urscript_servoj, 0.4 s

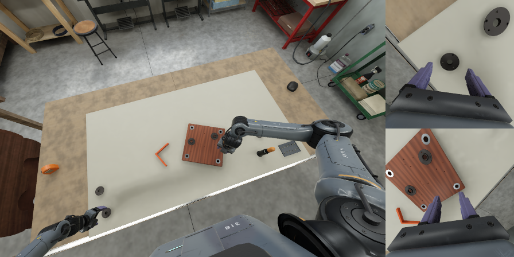R joints 45 53 -82 111 -70 -34 10, 320 -249 230, 0 0 -100, -77 -64 -1, 44. L joints 15 70 -83 67 -22 2 -43, 185 605 75, 0 0 -100, 77 -64 0, 80. Torso joints 676. Base. Camera 213 -17 1023, 35 -11 -93, -30 -95 0
servoj([0.7860, 0.9315, -1.4393, 1.9419, -1.2187, -0.5992, 0.1726]) # right
rq_move(136) # right
servoj([0.2697, 1.2297, -1.4509, 1.1758, -0.3837, 0.0387, -0.7574]) # left
rq_move(38) # left
set_torso([0.676])
set_base([0.000, 0.000, 0.0000])

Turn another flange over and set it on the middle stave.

servoj([0.2668, 1.1839, -1.4533, 1.1150, -0.3768, 0.0519, -0.7667]) # left
